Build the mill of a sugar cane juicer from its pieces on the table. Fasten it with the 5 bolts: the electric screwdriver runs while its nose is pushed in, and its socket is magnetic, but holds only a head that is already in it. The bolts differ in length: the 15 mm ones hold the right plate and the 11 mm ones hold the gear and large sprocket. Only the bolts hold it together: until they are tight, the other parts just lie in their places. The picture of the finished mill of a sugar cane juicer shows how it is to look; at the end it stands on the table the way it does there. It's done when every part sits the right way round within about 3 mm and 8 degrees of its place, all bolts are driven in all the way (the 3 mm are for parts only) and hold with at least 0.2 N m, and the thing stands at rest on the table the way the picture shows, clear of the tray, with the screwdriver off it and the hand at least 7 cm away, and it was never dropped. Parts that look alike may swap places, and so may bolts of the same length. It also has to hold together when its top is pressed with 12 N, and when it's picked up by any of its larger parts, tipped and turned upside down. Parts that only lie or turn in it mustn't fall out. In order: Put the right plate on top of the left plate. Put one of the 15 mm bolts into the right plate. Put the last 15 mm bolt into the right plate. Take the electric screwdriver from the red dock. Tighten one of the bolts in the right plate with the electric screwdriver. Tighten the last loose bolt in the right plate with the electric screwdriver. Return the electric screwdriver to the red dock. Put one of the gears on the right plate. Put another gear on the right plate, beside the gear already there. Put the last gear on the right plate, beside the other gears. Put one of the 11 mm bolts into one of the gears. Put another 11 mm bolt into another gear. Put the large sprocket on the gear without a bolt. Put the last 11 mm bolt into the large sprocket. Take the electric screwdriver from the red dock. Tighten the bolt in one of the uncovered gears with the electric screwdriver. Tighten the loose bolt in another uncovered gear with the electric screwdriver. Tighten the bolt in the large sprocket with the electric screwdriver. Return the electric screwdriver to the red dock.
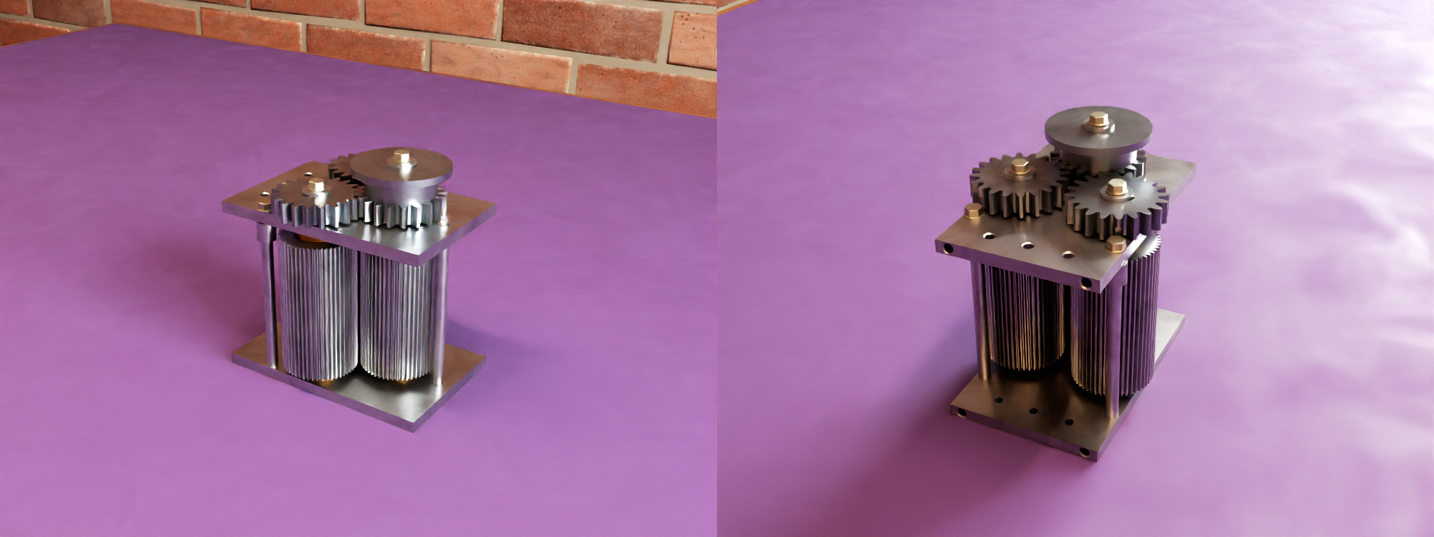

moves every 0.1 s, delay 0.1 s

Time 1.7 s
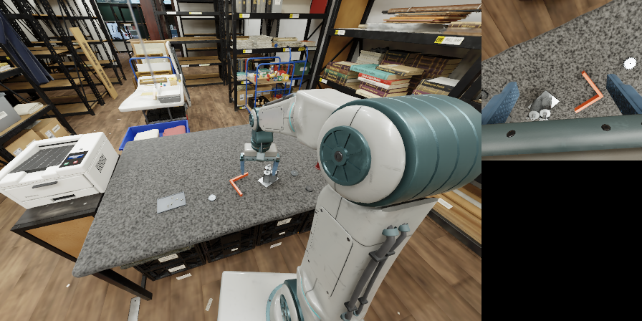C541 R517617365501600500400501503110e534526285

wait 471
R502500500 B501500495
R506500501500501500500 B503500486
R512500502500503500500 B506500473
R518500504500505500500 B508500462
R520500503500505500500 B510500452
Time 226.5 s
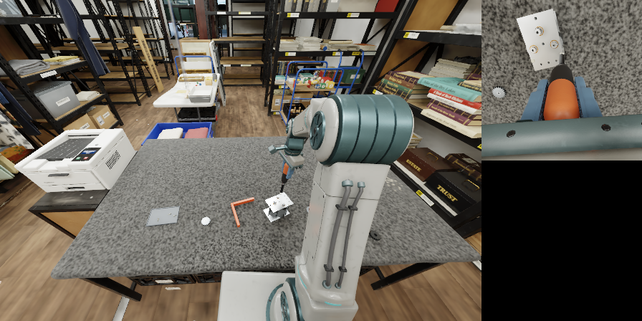C541 R550634379500600500472500596031e539532303

R500499500
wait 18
R500501499
R500503499
R500503499
R500503499
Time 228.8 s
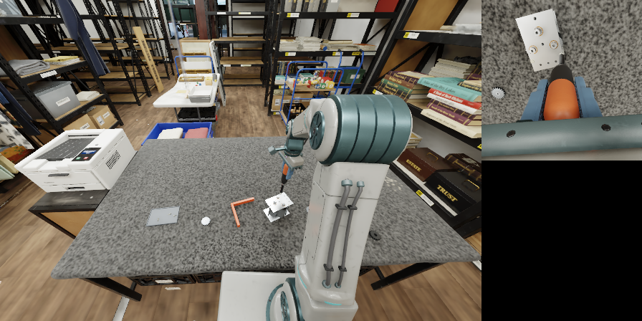C541 R550634379500600500472500596031e539532303

R500504499
R501506499
R501507500
R500507500
R500505500
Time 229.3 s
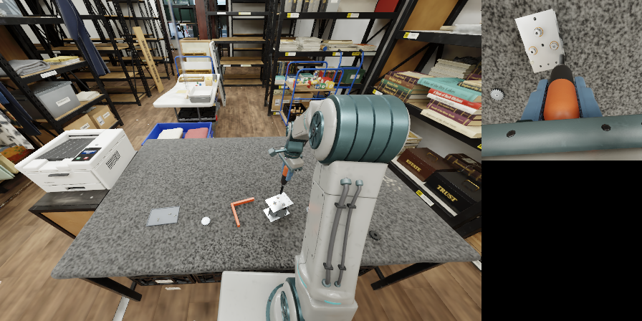C541 R550637379499600500471500596031e539532305

hold
R500504500
R500505500
R500505500
R500505500
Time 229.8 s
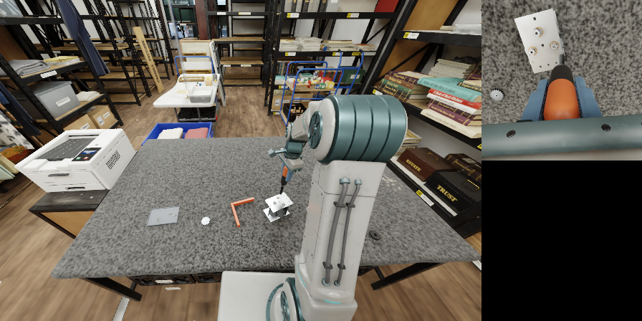C541 R550637379500600500472500596031e539533305

hold
R500505500
R500505500
R500506500
hold
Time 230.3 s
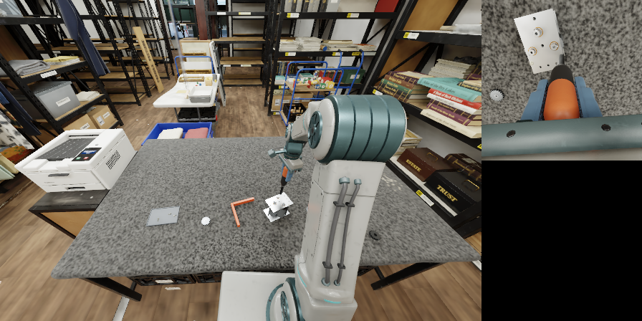C541 R550638379500600500471500596031e539533305

hold
hold
hold
R500506500
hold
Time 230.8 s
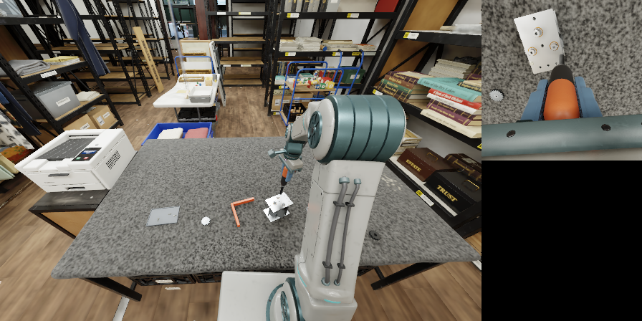C541 R550638379500600500471500596031e539533305

hold
hold
hold
R500506500
hold
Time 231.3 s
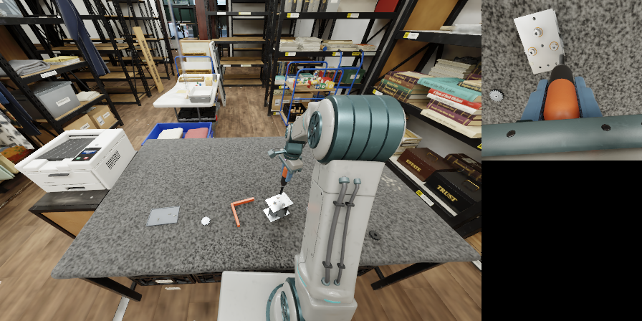C541 R550638379500600500471500596031e539533305

hold
hold
hold
R500506500
hold
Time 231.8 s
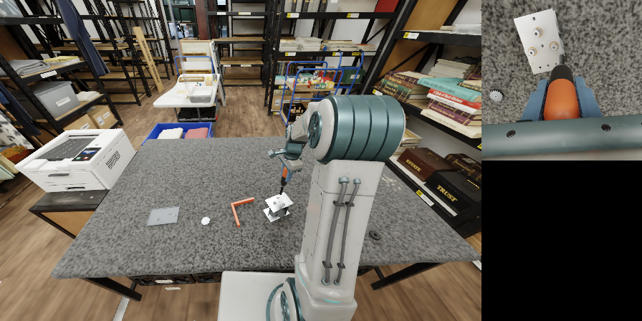C541 R550638379500600500471500596031e539533305

hold
hold
hold
R500506500
hold
